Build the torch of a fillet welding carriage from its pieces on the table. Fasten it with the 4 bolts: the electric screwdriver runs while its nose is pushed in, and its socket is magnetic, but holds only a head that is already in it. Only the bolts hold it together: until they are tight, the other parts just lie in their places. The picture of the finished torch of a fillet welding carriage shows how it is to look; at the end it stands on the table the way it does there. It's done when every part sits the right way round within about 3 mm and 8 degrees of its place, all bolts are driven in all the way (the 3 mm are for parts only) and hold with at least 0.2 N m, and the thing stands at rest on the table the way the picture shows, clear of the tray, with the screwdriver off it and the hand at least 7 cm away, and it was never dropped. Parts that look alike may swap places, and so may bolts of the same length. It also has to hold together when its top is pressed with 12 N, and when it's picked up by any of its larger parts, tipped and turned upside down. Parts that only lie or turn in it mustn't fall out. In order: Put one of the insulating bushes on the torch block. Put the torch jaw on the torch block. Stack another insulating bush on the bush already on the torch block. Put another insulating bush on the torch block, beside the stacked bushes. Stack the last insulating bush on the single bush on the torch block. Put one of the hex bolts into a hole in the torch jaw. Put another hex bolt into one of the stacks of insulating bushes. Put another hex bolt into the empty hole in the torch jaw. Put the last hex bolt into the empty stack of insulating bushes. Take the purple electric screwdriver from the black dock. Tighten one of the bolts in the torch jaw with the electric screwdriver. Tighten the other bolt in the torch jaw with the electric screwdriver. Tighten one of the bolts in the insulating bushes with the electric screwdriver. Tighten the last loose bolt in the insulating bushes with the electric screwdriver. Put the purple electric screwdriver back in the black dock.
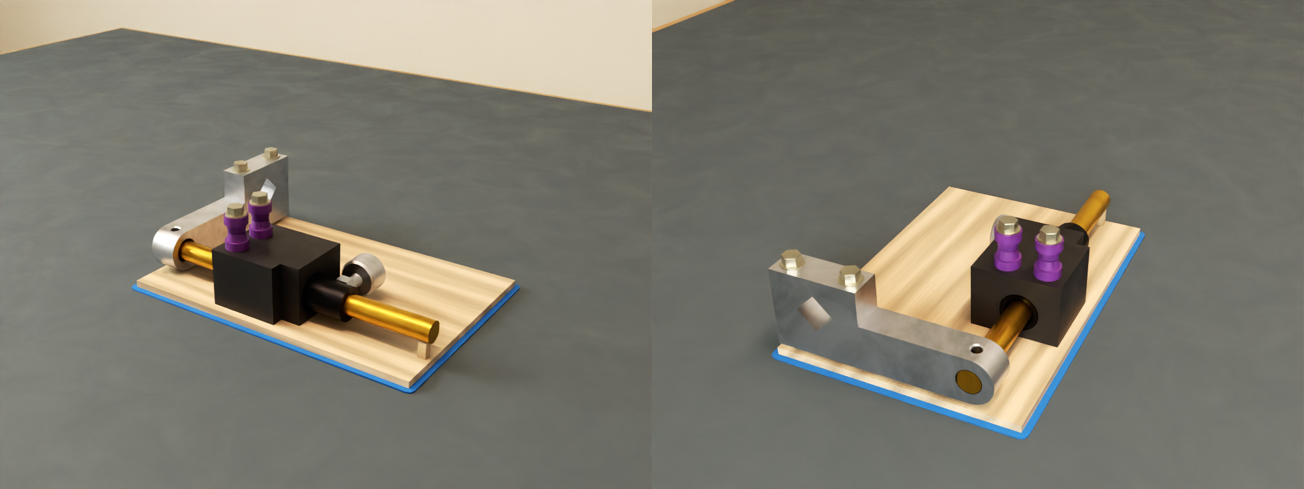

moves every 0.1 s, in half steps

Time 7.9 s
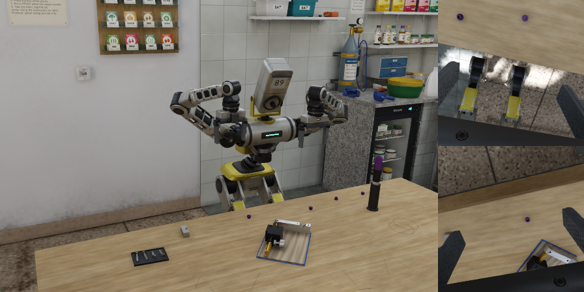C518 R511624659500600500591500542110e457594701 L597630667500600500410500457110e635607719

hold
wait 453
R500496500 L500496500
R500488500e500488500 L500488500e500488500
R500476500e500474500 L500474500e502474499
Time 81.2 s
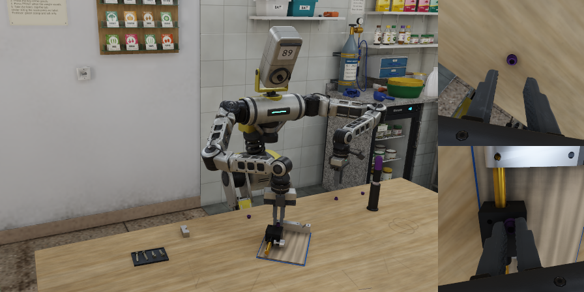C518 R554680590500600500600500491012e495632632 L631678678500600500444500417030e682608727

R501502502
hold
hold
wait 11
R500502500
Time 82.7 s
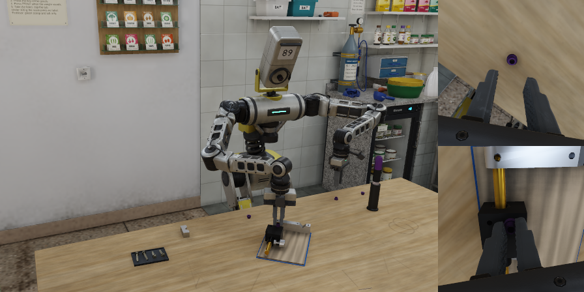C518 R554681590500600500600500491012e495632632 L631678678500600500443500418030e682608727

R500506500
R500508500
R500506500
R500504500
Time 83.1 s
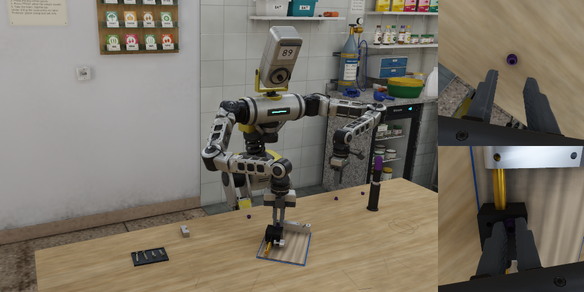C518 R554682590500600500600500491012e495632632 L631678678500600500443500418030e682608727

hold
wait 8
R500502500500500500514
R500502500500500500512
hold
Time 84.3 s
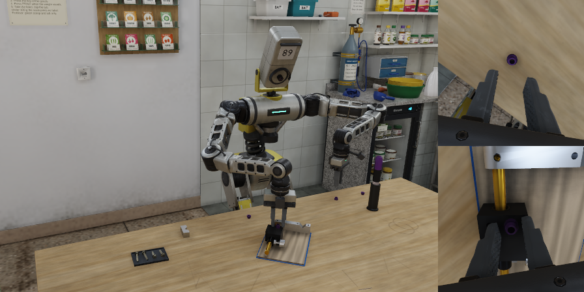C518 R554682590500600500600500491024e495633632 L631678678500600500443500418030e681608727

hold
hold
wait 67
R500494500
R500488500
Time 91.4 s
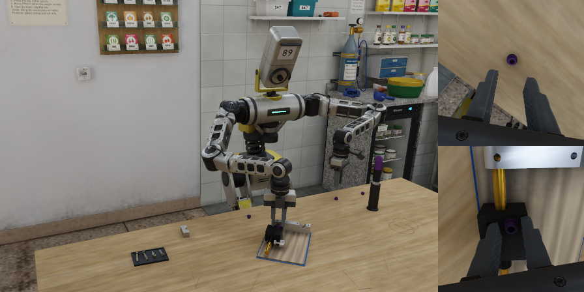C518 R554682590500600500600500491024e495632632 L631678678500600500443500418030e682608727

R498480501
R496472499499502498540
R483470499501506496540
R466474500503512495540
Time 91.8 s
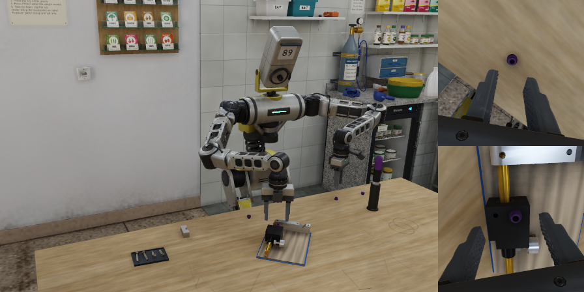C518 R551676590502600500599498488072e493630632 L631678678500600500443500418030e681608727

R444488504505522490512 L500500500
R426502505506528487500
R413508505508532485500
R406508503510536484500
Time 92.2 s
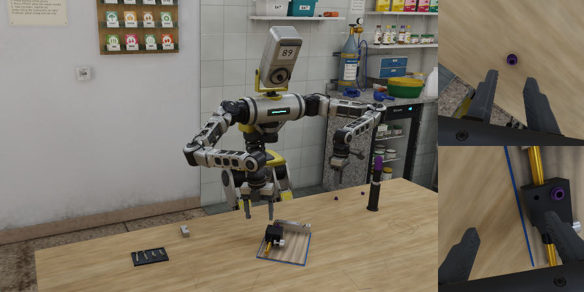C518 R534676591513599503593489466074e477630637 L631678678500600500443500418030e682608727

R403508505511536484500
R401508507513536483500
R403510507514536485500
R403512507515534487500
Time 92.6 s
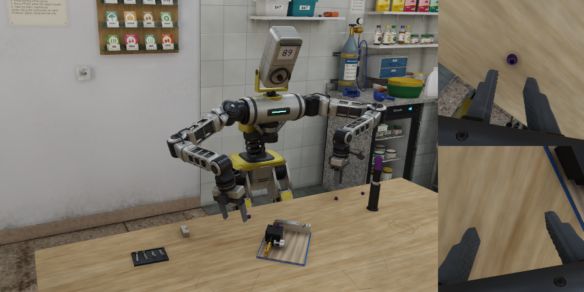C518 R513678593526596507579483441074e460625647 L631678678500600500443500418030e682608727

R403512505517534486500
R402512503518534486500
R403514505518534486500
R403514507519534487500
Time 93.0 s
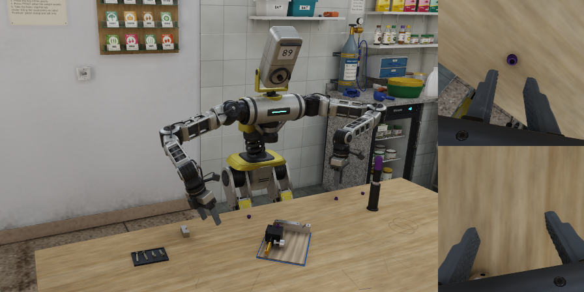C518 R491681594539591511559485421074e451619655 L631678678500600500443500418030e682608727

R403512507519532487500
R403510505521532487500
R409512505522530489500
R422516505520526491500
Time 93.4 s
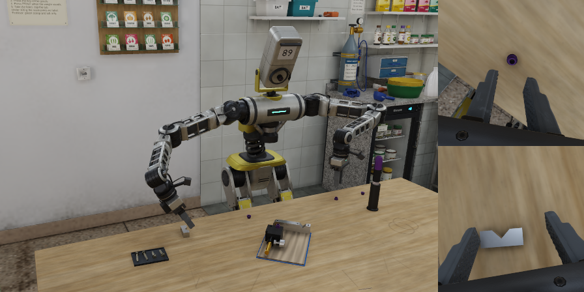C518 R473683595550586514539492408074e450619657 L631678678500600500443500418030e682608727

R445518505516520492500
R466518505511514496500
R485516505506506498500
R499510503
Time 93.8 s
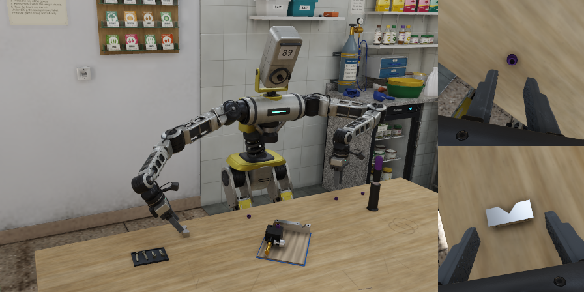C518 R464687596555582516529499404074e453623654 L631678678500600500443500418030e682608727

R503506501503500501500
hold
hold
hold
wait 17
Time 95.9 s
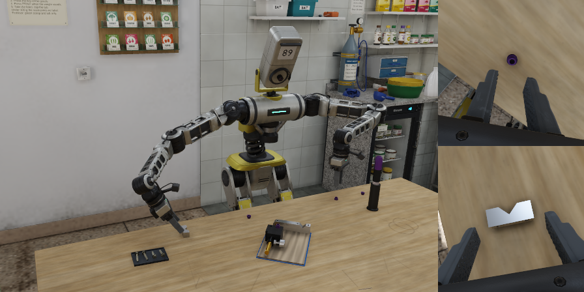C518 R465687596555582517529500404074e454623654 L631678678500600500443500418030e682608727

R503504501
R507510502
R512518504
R517526507
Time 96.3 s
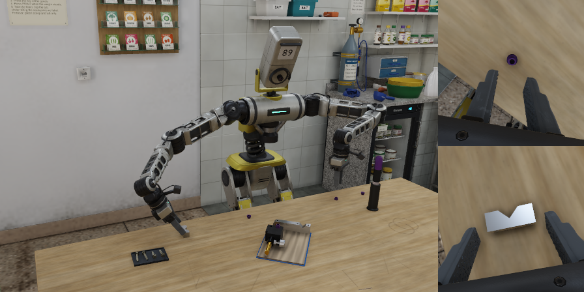C518 R466690597555582517529500404074e454624654 L631678678500600500443500418030e682608727

R519526506
R515518506
R508510504
R502504499
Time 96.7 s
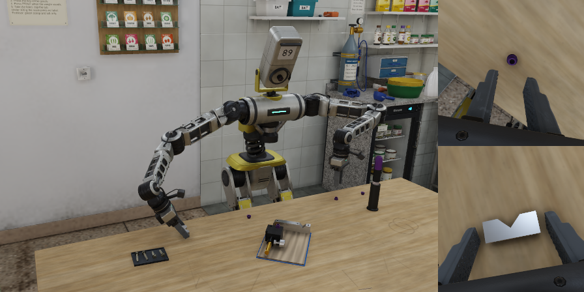C518 R469693598555582517529500404074e453625655 L631678678500600500443500418030e682608727

hold
hold
R500500500498500501460
R500500500498500501460
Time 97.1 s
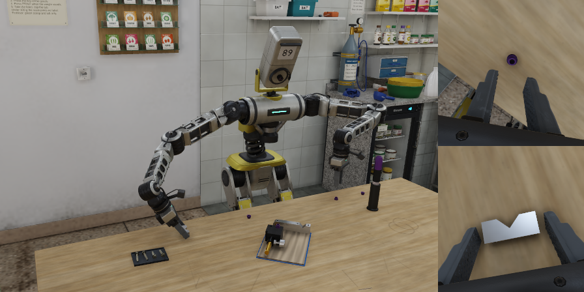C518 R469694598555582516529500404072e453625655 L631678678500600500443500418030e682608727

R498500501500500500460
R498500501502500499490
R500500500500500500490
R500500500500500500490
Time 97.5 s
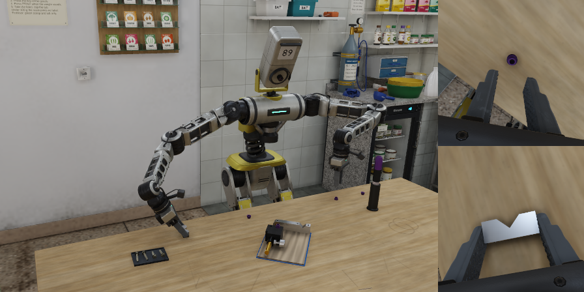C518 R469694598555582516529500404056e453625655 L631678678500600500443500418030e682608727

hold
hold
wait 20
R502494499
R502488499
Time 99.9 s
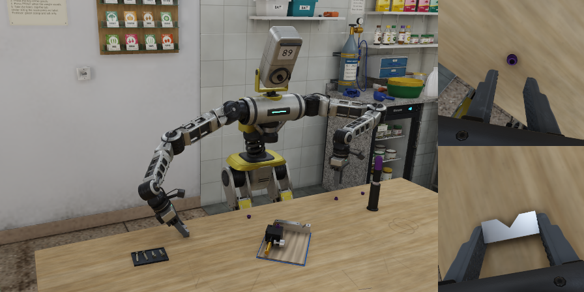C518 R469693598555582516529500404056e453625655 L631678678500600500443500418030e682608727

R506478500496500501500
R516470499492498502500
R534468500485494507500
R554472499478492509500
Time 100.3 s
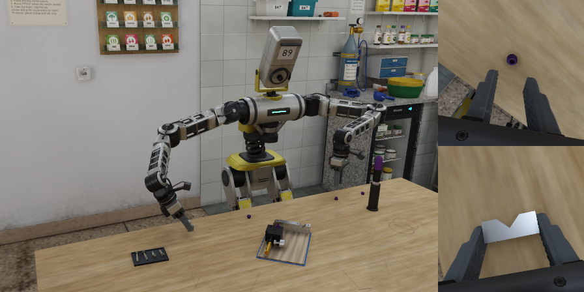C518 R475687597551586511532493405056e448619659 L631678678500600500443500418030e682608727

R575478503470488516500
R590482504464484520500
R599488505463482521500
R602490502461482521500
